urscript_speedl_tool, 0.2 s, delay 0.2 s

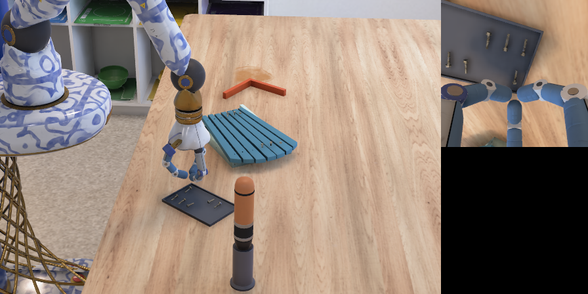R -70 868 1435, 0 100 0, -55 0 83, 9, tips 0 -12 133, 11 6 133, -11 6 133. Base. Camera 903, 0 48 88, 100 0 0

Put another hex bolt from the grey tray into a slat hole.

speedl(in_tool([0.000, 0.000, 0.000, 0.00, 0.00, 0.00]), a=5)
rq_move(239)
set_thumb([0.000, 0.000, 0.000])
set_index([0.000, 0.000, 0.000])
set_middle([0.000, 0.000, 0.000])
set_base([0.000, 0.000, 0.00])
